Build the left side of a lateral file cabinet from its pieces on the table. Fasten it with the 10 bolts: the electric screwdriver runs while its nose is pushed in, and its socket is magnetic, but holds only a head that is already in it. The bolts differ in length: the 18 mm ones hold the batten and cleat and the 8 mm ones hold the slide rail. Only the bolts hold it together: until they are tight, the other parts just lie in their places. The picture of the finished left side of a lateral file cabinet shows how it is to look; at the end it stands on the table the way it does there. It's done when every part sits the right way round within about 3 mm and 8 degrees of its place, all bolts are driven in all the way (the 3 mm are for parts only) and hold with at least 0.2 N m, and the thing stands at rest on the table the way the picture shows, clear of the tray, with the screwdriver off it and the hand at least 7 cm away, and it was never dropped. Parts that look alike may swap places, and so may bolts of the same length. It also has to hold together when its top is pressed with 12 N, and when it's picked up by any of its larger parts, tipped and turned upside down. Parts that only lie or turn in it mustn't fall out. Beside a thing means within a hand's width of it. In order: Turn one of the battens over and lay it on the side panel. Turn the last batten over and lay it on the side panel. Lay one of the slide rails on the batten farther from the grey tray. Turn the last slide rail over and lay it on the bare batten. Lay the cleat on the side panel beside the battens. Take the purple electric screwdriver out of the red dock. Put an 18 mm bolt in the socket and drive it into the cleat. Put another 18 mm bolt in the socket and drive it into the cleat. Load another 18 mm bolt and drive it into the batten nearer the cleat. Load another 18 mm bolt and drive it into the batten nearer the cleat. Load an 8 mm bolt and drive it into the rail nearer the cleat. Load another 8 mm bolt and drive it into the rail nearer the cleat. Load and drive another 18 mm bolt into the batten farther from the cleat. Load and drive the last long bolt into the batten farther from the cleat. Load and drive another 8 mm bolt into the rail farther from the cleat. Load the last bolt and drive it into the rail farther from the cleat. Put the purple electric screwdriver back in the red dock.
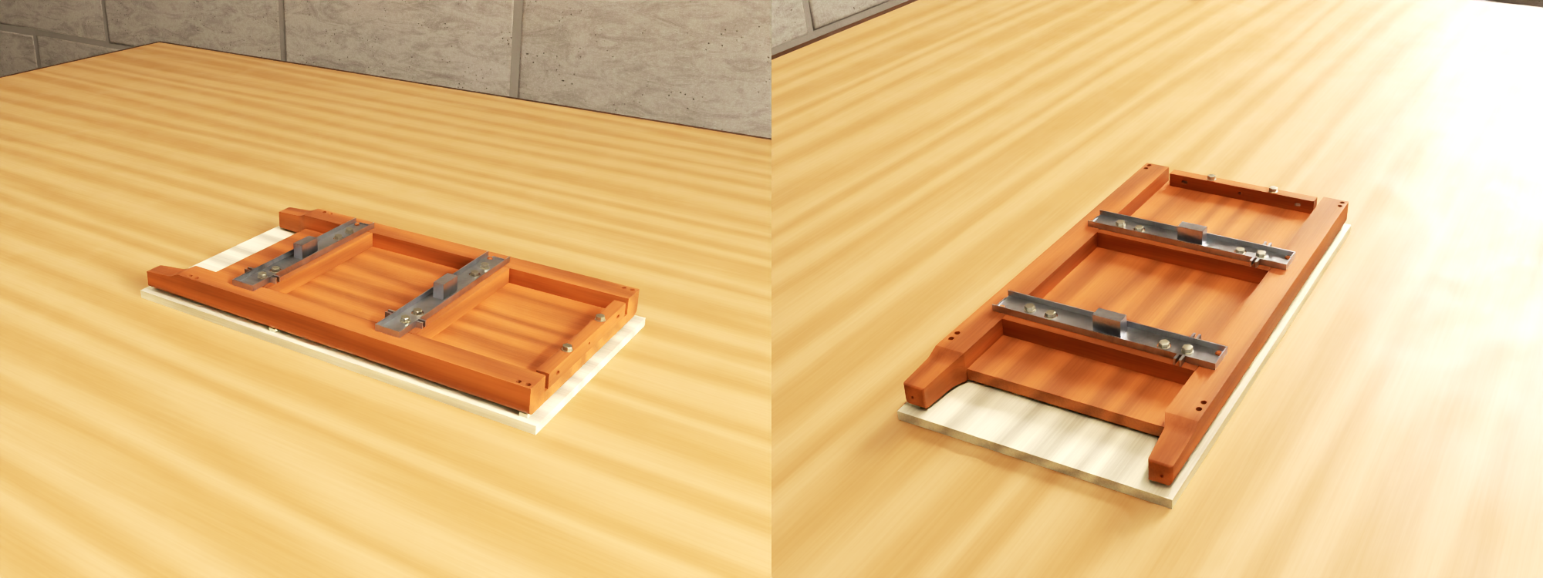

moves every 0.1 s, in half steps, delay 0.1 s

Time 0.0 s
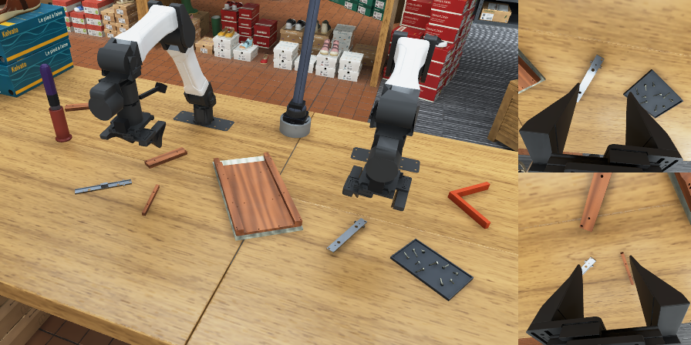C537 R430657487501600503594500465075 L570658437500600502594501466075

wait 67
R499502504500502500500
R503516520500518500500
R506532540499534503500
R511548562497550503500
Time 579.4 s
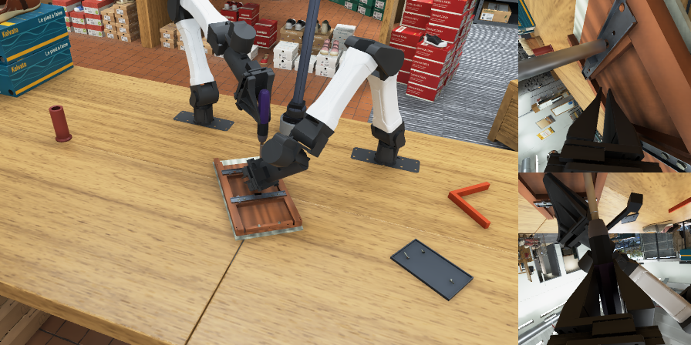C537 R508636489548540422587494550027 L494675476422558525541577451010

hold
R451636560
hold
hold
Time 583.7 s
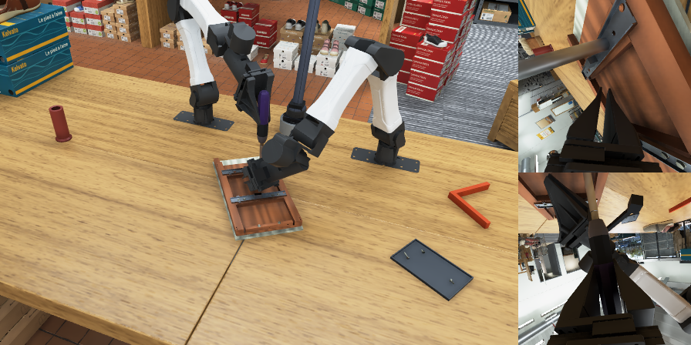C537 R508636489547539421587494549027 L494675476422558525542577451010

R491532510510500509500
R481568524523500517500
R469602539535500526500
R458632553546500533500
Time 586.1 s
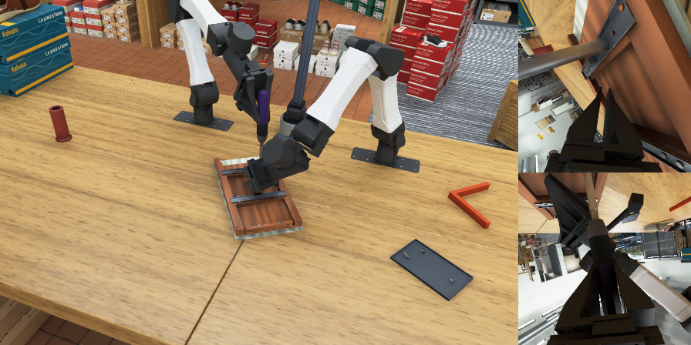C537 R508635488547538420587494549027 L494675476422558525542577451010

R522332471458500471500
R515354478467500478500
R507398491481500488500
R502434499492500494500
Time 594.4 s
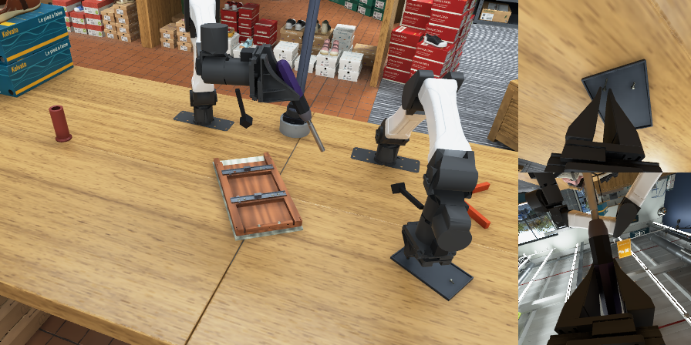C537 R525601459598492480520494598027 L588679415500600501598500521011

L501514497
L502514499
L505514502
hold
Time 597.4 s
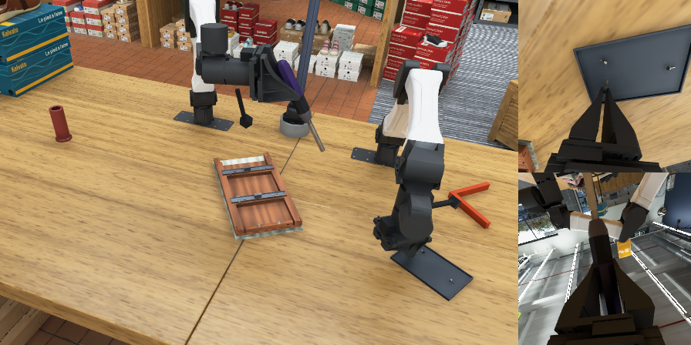C537 R525601459598492480520494598027 L589679416501600501527501404006

L502502499498540501500
L500508500498524501500
L497512499
L499514498499504498500
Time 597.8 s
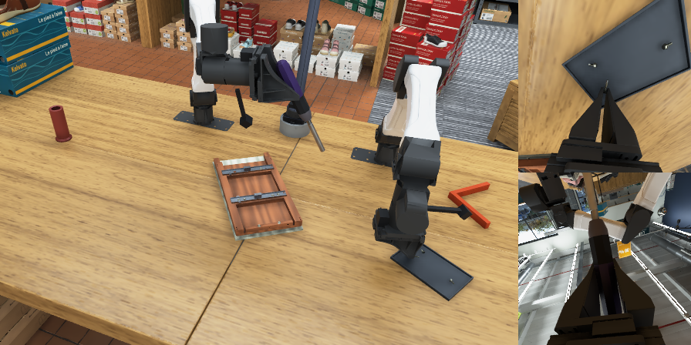C537 R525601459598492480520494598027 L590680416501600501497501400006

L499510498
L500508500500502500514
L499506503500502500505
L497506503502502499500
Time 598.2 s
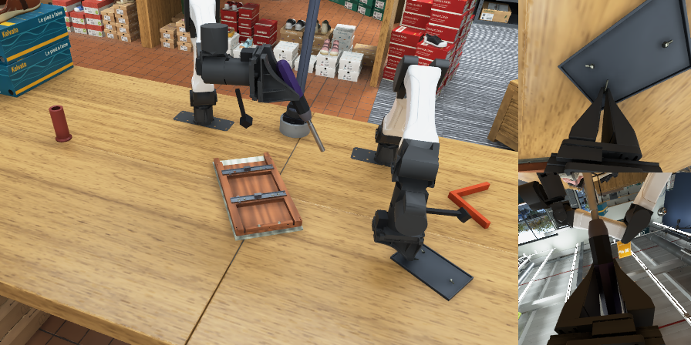C537 R525601459598492480520494598027 L590682415501600500496500400013

hold
hold
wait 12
L500494500500496500500
L502478499500486500500
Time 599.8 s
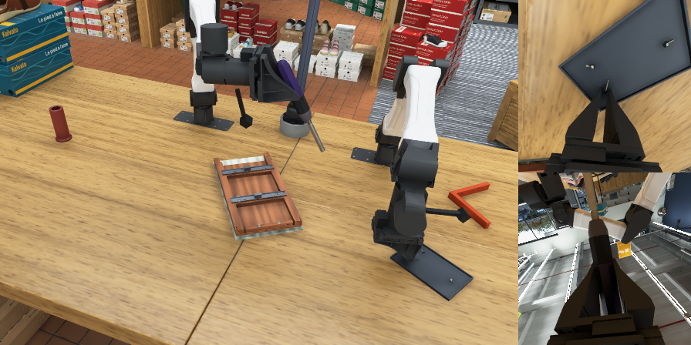C537 R525601459598492480520494598027 L590681415501600501496501400011

L499474498500464500500
L501484497497436499500
L503496497499418498500
L506502498500410500500
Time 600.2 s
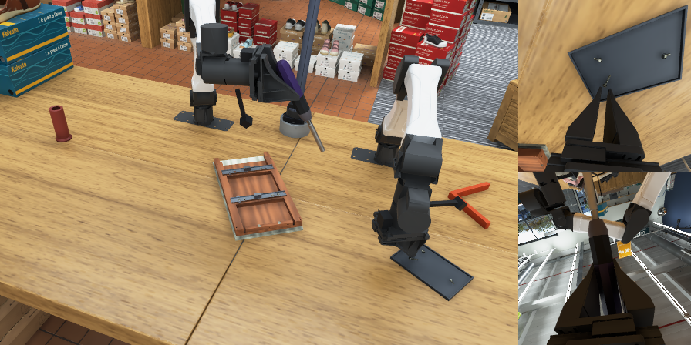C537 R525601459598492480520494598027 L590678415502600500527500404011

L506502498500410500500
L506502500500410500500
L504502499499412498500
L503504497502410499500
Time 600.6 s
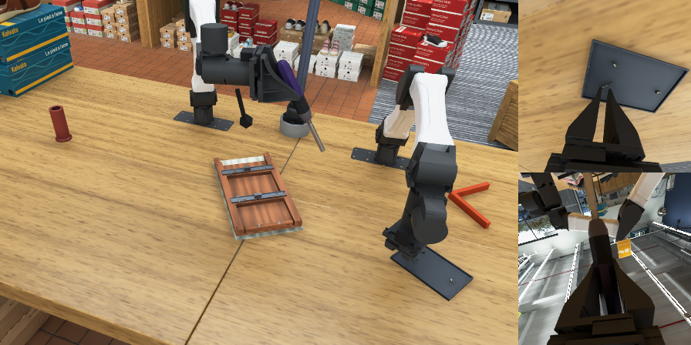C537 R525601459598492480520494598027 L591678415501600501578499437011

L501504497500410500500
L503502497500410500503
L502502499500412500500
L503502497500412500497
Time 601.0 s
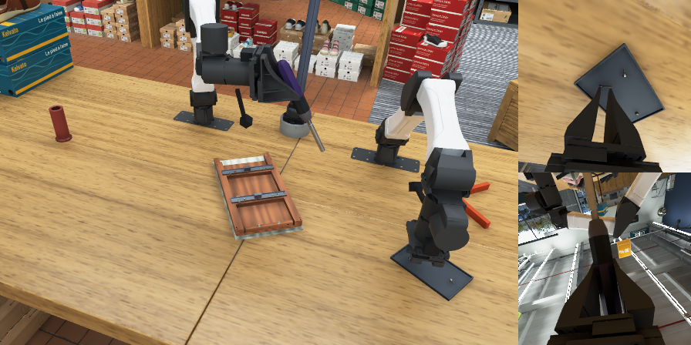C537 R525601459598492480520494598027 L591678415501600501600499495014

L504504499502410499500
L504504501502410499500
L503502501500410500500
L503498501498410501500
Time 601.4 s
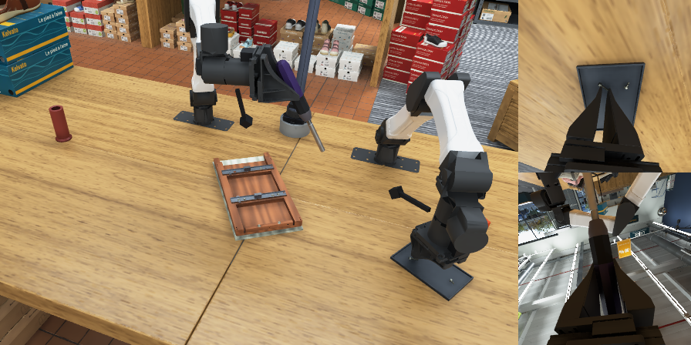C537 R525601459598492480520494598027 L592679414501600502584498554010

L503494497498412501500
L502494495497414499500
L503496497497422499500
L502496499498434501500
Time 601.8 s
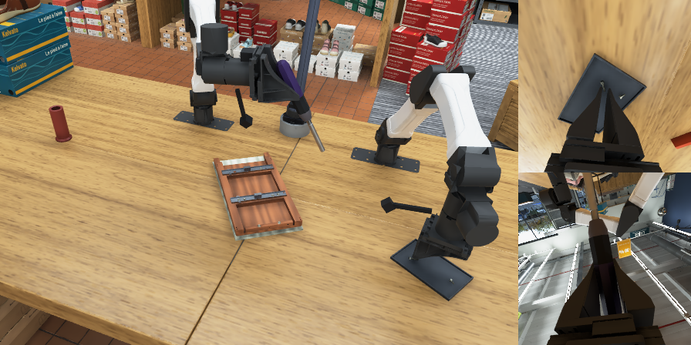C537 R525601459598492480520494598027 L592679414500600502539498592010

L504496499498448501500
L503494497496464499500
L501494497496478499500
L499496498498490501500
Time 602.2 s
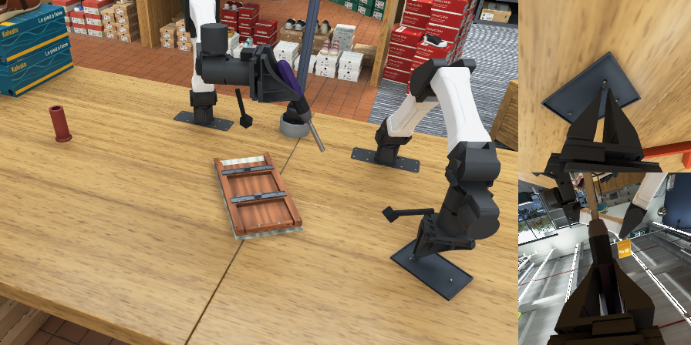C537 R525601459598492480520494598027 L593679414500600501507499600010

hold
L502496499
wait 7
L499500498
L499504498
L504508499
L503512501
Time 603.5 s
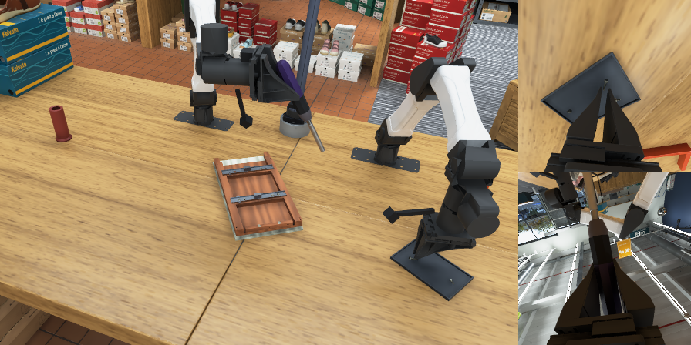C537 R525601459598492480520494598027 L593679413500600501505499600010

L501516502
L500518500
L500516500
hold
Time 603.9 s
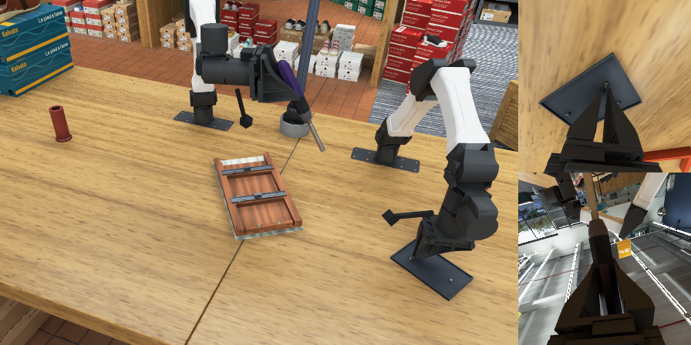C537 R525601459598492480520494598027 L593681413500600500505500600010

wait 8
L501508502
L499510503503500501490
L499510503
L503508501500498500500
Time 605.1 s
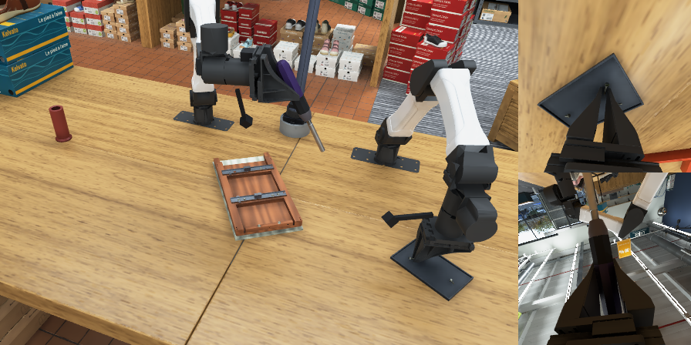C537 R525601459598492480520494598027 L593682414500600501505499600008

hold
hold
hold
hold
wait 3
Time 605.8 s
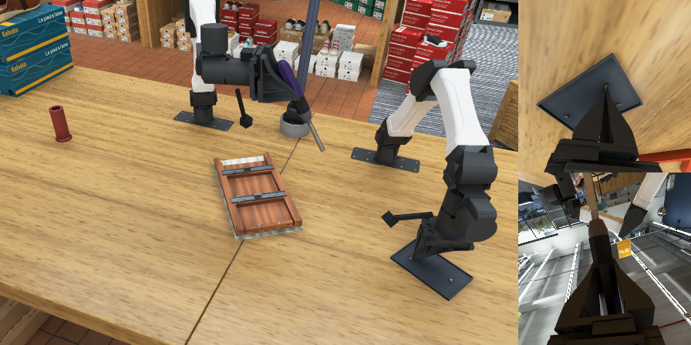C537 R525601459598492480520494598027 L593682414500600500505500600001

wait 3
L500506500
L500486500
L495466504501500504500
L463456515500502517500
L430456525499502532500
L407462536499502545500
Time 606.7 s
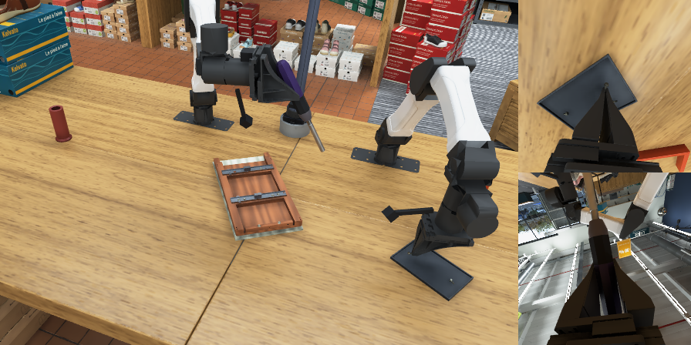C537 R525601459598492480520494598027 L590678416496600502506498600001

L400470546501504551500
L401470557504504552500
L407466561506502551500
L412458563506502553500
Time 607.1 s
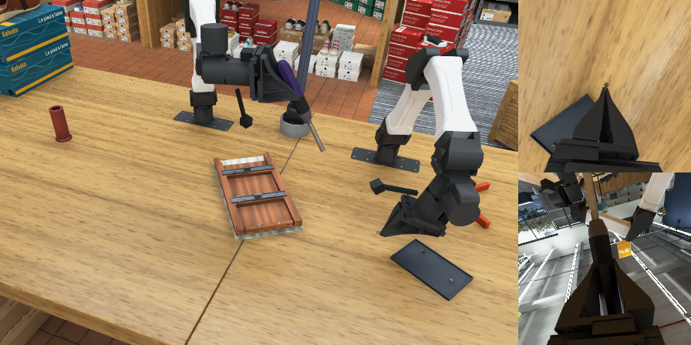C537 R525601459598492480520494598027 L572672424464593504509499600001

L417452566507502555500
L424446567509502554500
L430442572509502554500
L441440568511502554500
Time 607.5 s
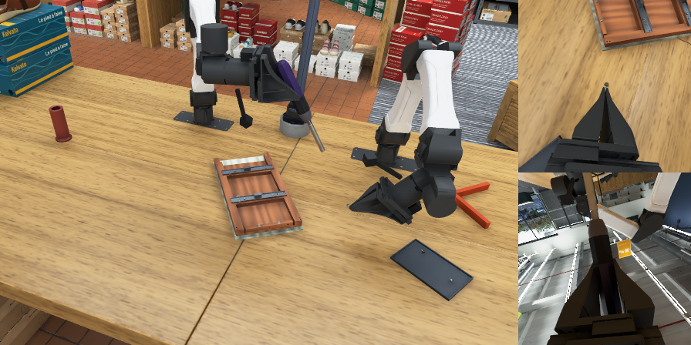C537 R525601459598492480520494598027 L555663438433573510511497599001

L454440561511502549500
L465444551508500542500
L472452542508500533500
L478458529504500522500
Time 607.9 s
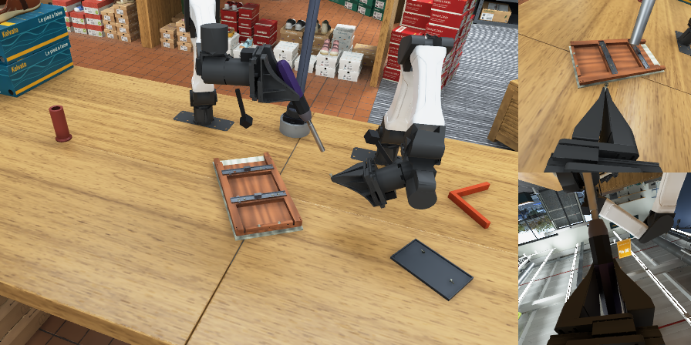C537 R525601459598492480520494598027 L545652450413546515514493599001

L482464515501500510500
L484466508499500504500
L485472505499502503500
L490480501
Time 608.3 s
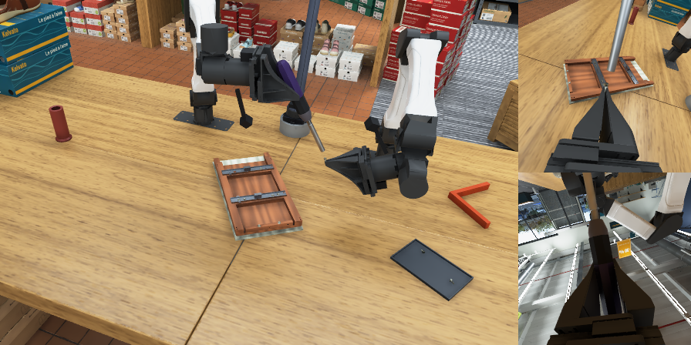C537 R525601459598492480520494598027 L542645454409537516514493599001

hold
hold
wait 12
L500492500
L502488499
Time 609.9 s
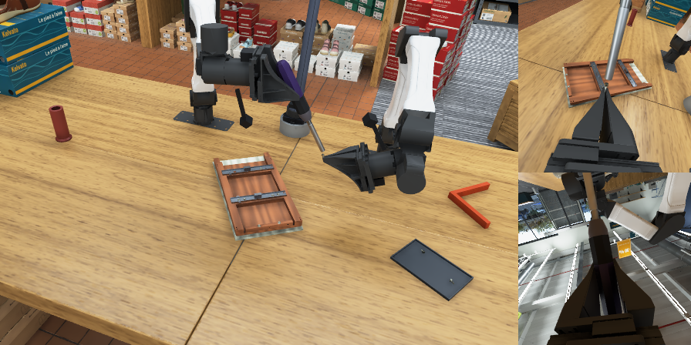C537 R525601459598492480520494598027 L541643454409537517515493599001

L500484500
L500482500
L502484499
L502486499
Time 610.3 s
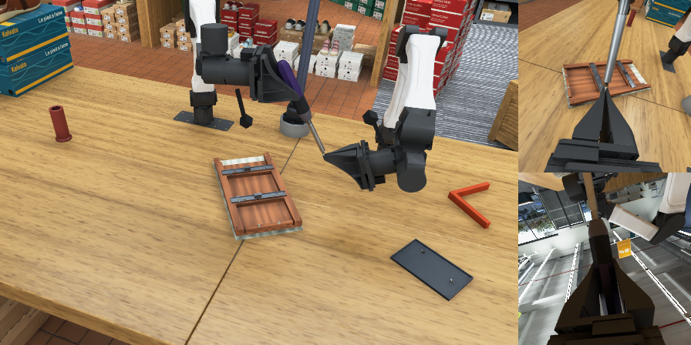C537 R525601459598492480520494598027 L541641454409537517515493599001

L500488500
L498490501
L497490499
L496490499
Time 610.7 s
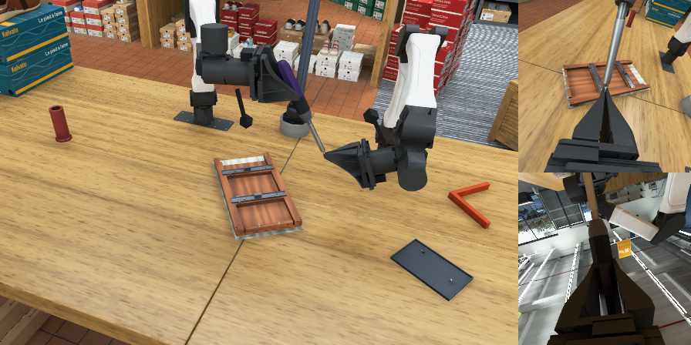C537 R525601459598492480520494598027 L541640454409537517515492598001

hold
L494490502
R501472502489500498500 L494490502496500499500
R501478502491500499500 L495492504494500494500
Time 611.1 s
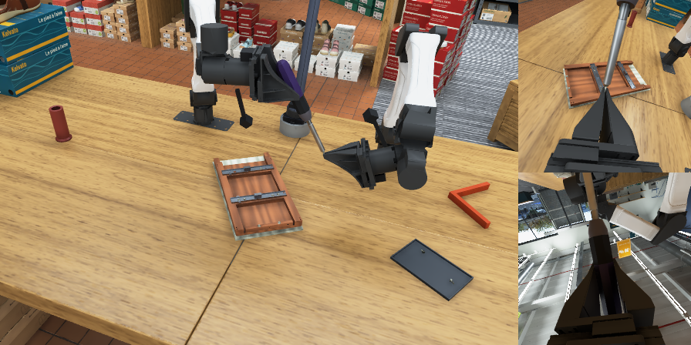C537 R525601459598492480520495598027 L540640454409538517515492599001

R501484502493500498500 L497490503494502489500
R501484502493500498500 L498486501495502487500
R501482502 L497482499495502485500
R501480502 L498484501495500485500
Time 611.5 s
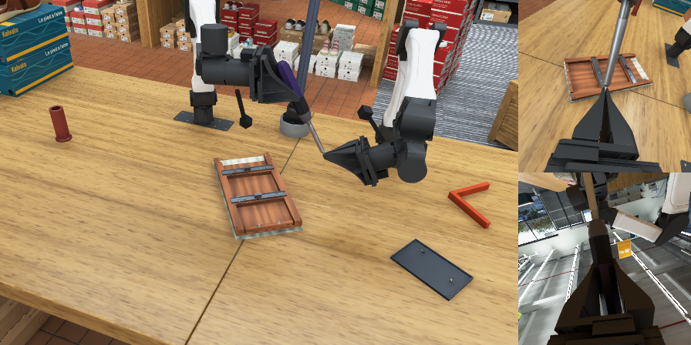C537 R525601459598493480519494598027 L541641454414548516514493599001

R501480502 L498484501496500489500
R501480502 L497484499496500495500
hold
hold
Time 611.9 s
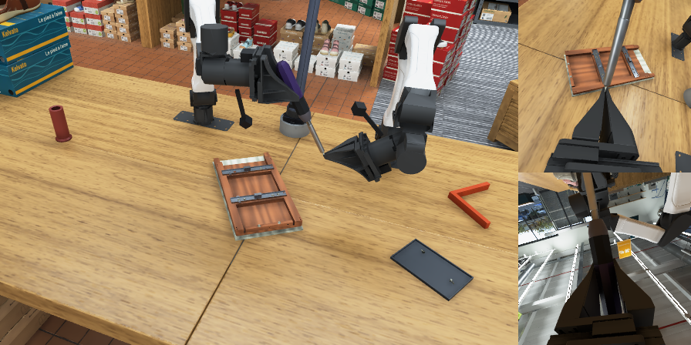C537 R525601459598493480520494598027 L541641454419556515513493599001

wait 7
R501480502492502496500 L496482499498502505500
R503482503499510496500 L496478499496502508500
R505484502504518494500 L496476499
R504482501511528494500
R504480501513532493500
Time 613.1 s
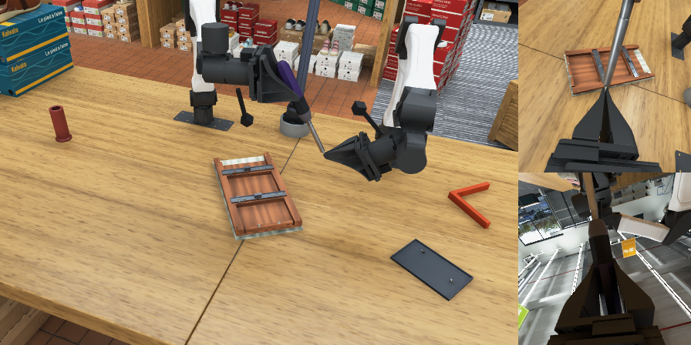C537 R525601459596492474525490596027 L541640454418556515514493599001

R505480502514536493500
R505478502514536491500
R508476504514534491500
R508476504514534491500
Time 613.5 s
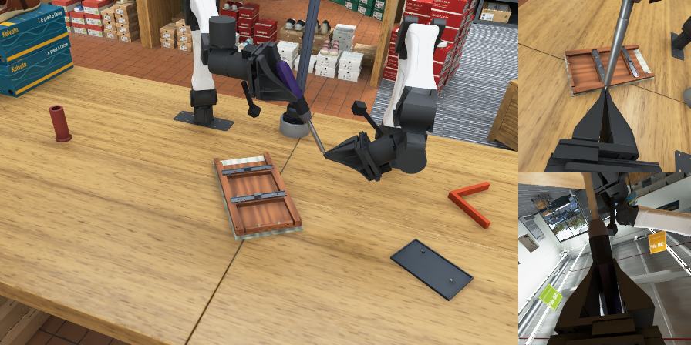C537 R525601458587495451547476585027 L541640454419556515514493599001

R506472506512534492500
R506470506513534489500
R508470504513534489500
R508470504512532487500
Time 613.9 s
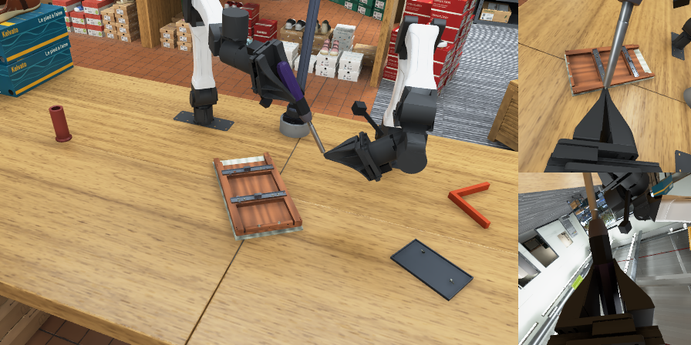C537 R525601457571501430565464566027 L541641454419556515514493599000

R508468504510528488500
R510468503507520489500
R510468505499510492500
R508460504493502492500 L496480499
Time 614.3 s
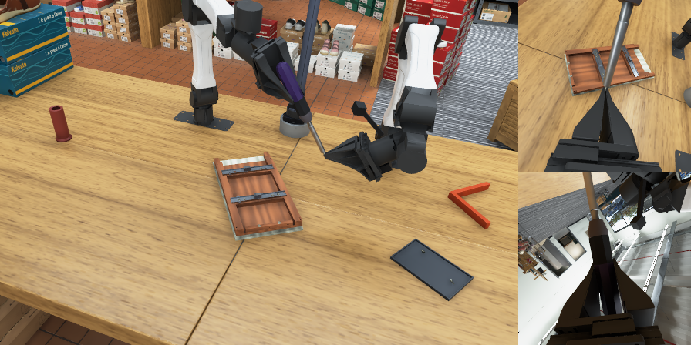C537 R524601457555508417576454545027 L541641454419556515514493599001

R501442502485502488500 L500490500499500503500
R494422500478504487500 L502498499499500498500
R494406500473504484500 L503504501501500496500
R494396500471504483500 L504508501500500494500
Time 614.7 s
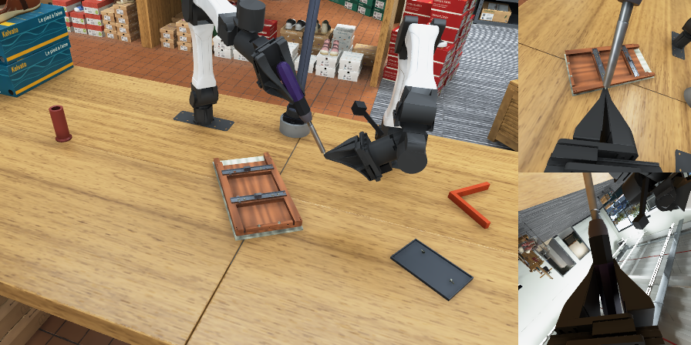C537 R524600456552509415578454543027 L542641454419557515513493599000

R494396502
R494396502 L504508501
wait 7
R496408499473504484500 L502502499501500497500
R500426500479502488500 L500496500500500500514
R497432499481502490500 L499492498499500503500
hold
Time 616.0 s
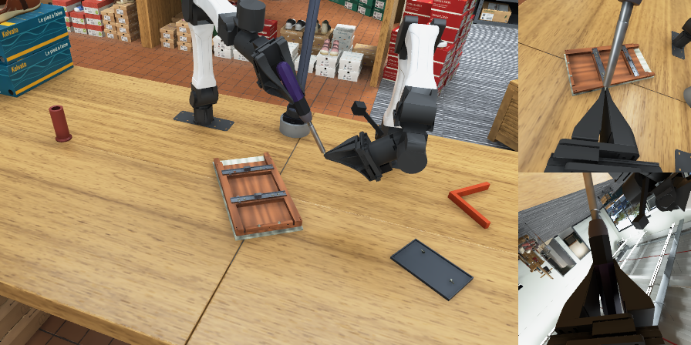C537 R524601457552509415578454543027 L541641454419557515514493599013

hold
L500496500
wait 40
L504494499
L522484496
R496432499 L536476494496504499500
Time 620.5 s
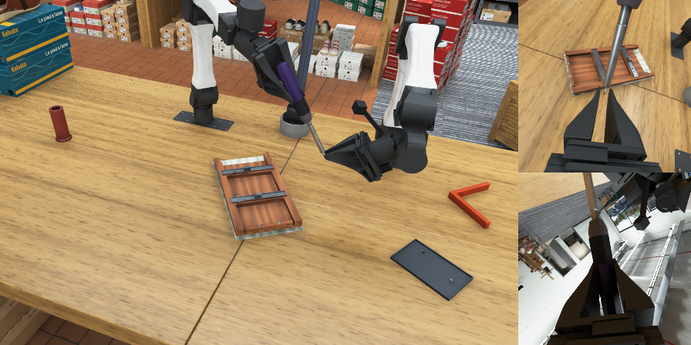C537 R524601457552510415578454542027 L542640454419556515514493599014

R482442509482504496500 L513494493475522496500
R466458523483508506500 L470524500453544493500
R444474539485510516500 L436548506438554492500
R430486548487512522500 L412558510432558495500
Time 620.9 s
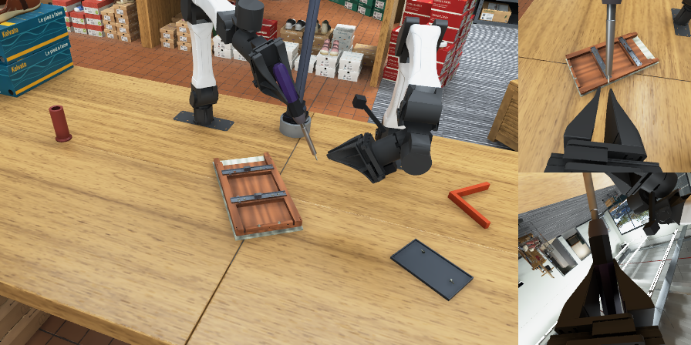C537 R520604460549515414582459540027 L541641454423562518533513594014

R425494550487512524500 L400558512429560498500
R428498549488510526500 L397554514430558502500
R432500548489508523500 L397548520434554505500
R437500544488506521500 L394544525437552508500
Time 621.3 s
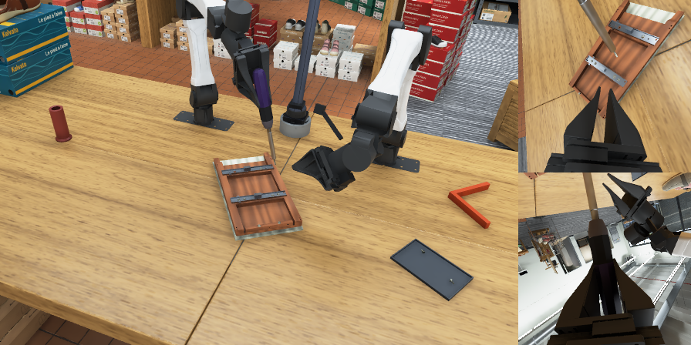C537 R505614471538529412592479533027 L522652457430570515564551558014

R449494535489504517500 L394538531438550510500
R462488524487504511500 L395532538441548513500
R474482511484502504500 L398528543445544513500
R482480502483502500500 L405528544452538513503
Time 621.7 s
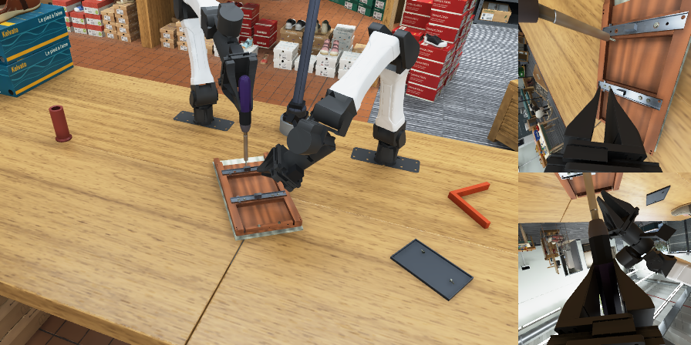C537 R495623480531538413595492531027 L501659464429569510570571508014

R486478497 L425530540462528512500
R490472495480500492500 L445532530474520509493
R495464491 L471544519485512505500
L490554508
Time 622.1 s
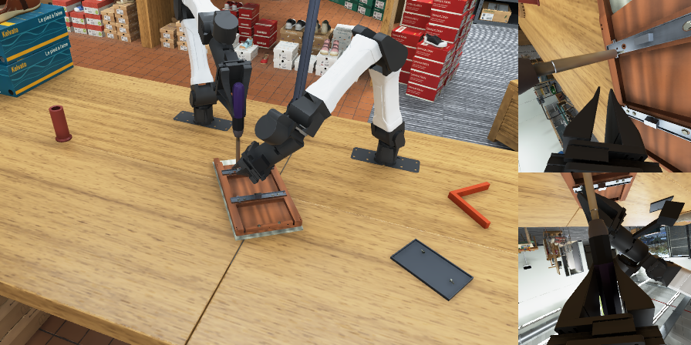C537 R491628482530540413595494530027 L487664471425565507563575478010

R505448485 L501554502
L501542497
L499526498
hold
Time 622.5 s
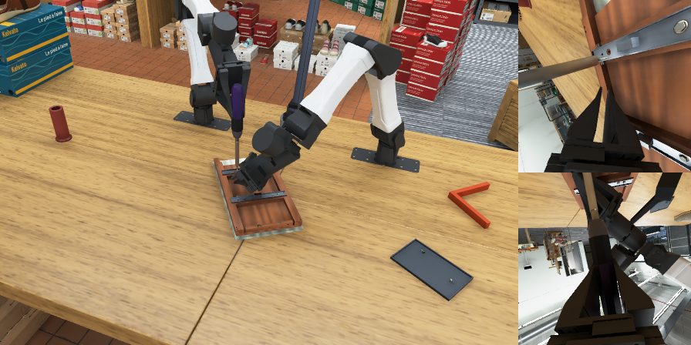C537 R491629482530540413595493530027 L487672471425565507562575477010

hold
hold
L502508499
hold
L503508497499500498500
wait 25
R504448488
R501450491
R497454492
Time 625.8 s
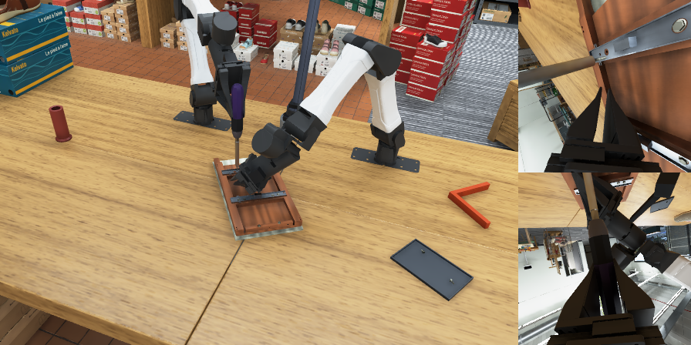C537 R491629482530540413595493530027 L487673471425565507562575477010

R497458492
R499458492
R500458489
R502456487
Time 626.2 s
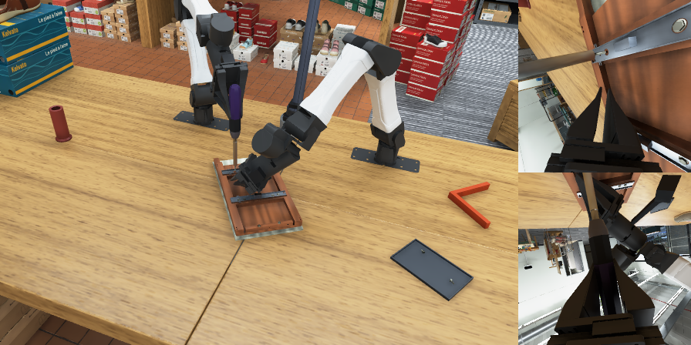C537 R490630484530540413595493530027 L487673471425565507562575477010

R503456486
R505456485
R505458485
R506458487
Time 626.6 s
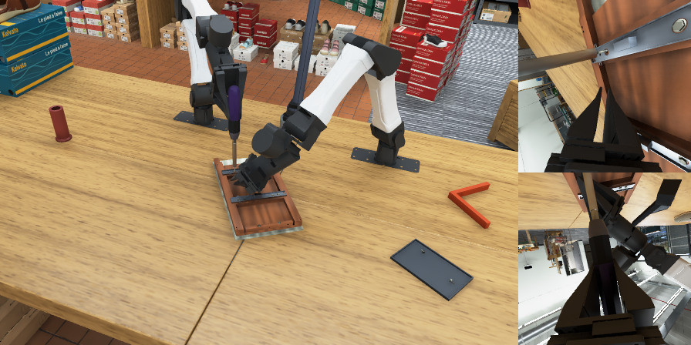C537 R489631484530539413595493530027 L487673471425565507562575477010

hold
R503454486
hold
hold
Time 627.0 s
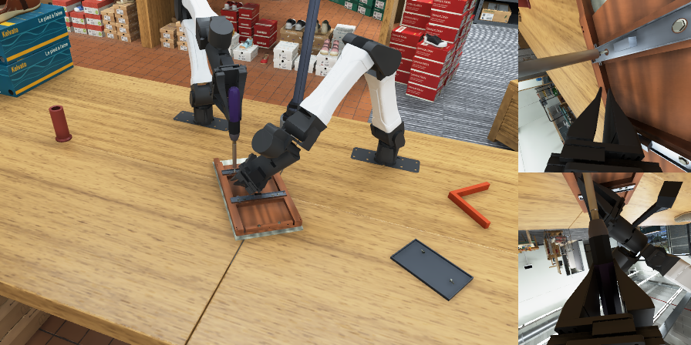C537 R489632484530539413595493530027 L487673471425565507562575477010

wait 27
L502508499
R505456485 L502512499
R505460485 L501516497
R505460485 L502518499
R505468490483498495500 L503518497
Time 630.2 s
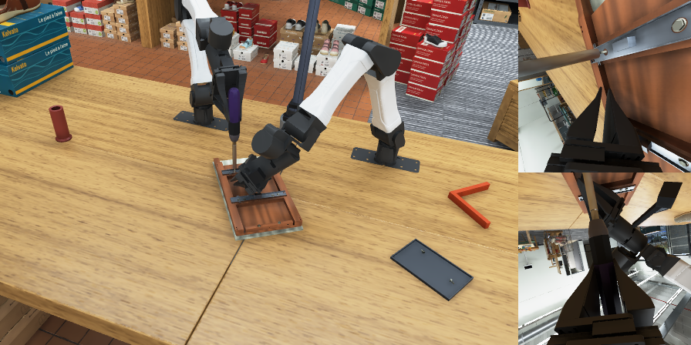C537 R489633484530539413595493530027 L486674471425565507562575477010

R501492497494498500500 L506520500501500496500
R496516506503500503500 L510522503502500493500
R490540519515500507500 L515528501501498491500
R485566529526500512500 L518538504502498487500
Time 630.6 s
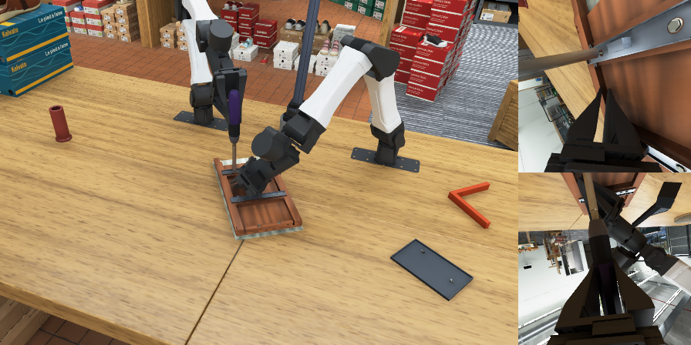C537 R489634484530540413595494530027 L487675471425566507563574477010

R482592545536498517500 L525546504503498484500
R475616556543500521500 L530552506504498482500
R472630563550500522500 L535560509505498477500
R467636567553500524500 L538566512506498475500
